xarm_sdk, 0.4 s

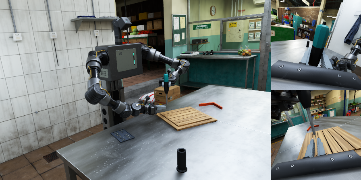R 509 -23 96, 42 90 -10, 91 -42 0, 10. L 526 -4 252, 58 -82 0, -82 -58 0, 32. Base. Camera 1369 -1083 588, -71 66 -25, 69 72 -7
right.set_servo_cartesian([509.3, -22.7, 96.2, 179.3, -84.1, 65.6])
right.set_gripper_position(76)
left.set_servo_cartesian([525.5, -3.8, 252.0, 171.9, -89.9, -46.7])
left.set_gripper_position(247)
base.move(0.0, 0.0, 0.0)

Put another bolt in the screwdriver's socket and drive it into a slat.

right.set_servo_cartesian([485.1, -107.5, 92.8, 176.4, -68.6, 69.0])
right.set_gripper_position(77)
left.set_servo_cartesian([532.2, 34.6, 251.6, 210.8, -90.0, -85.6])
left.set_gripper_position(3)
